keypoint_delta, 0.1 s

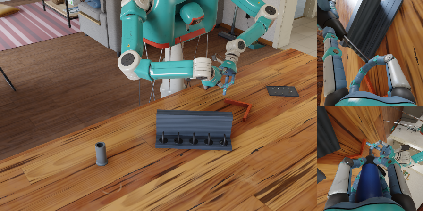R 237 725 1323, 37 62 70, 63 -72 31, 28, tips 0 -20 123, 20 0 122, 0 21 123, -22 0 122. L 285 807 1415, -36 62 -70, -89 1 46, 0, tips 0 4 111, 90 0 114, 0 -4 110, -86 0 117. Base. Camera 1702, 0 54 84, 100 0 0

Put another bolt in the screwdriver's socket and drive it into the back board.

R500499500512491502486510500t501532478i458499465m505458465r538499470 L500500500t500498499i500500500m500501499r500500500 B500500500
